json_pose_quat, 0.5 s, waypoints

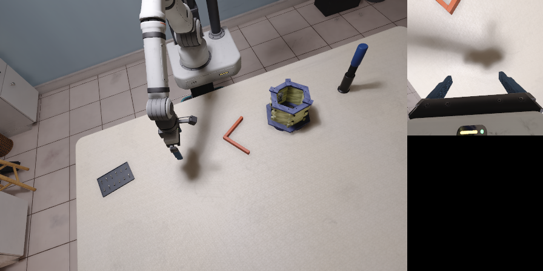R 554 -164 126, 0 0 -100, 99 -15 0, 110. Base. Camera 1062 -42 937, -53 -2 -85, 23 96 -17
{"arm": {"position": [0.554, -0.164, 0.126], "rotation": [0.001, -0.758, -0.652, -0.002], "gripper": 0.110}, "base": [0.000, 0.000, 0.000]}

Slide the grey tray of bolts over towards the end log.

{"arm": {"position": [0.558, -0.353, 0.090], "rotation": [-0.004, -0.676, -0.737, 0.001]}}
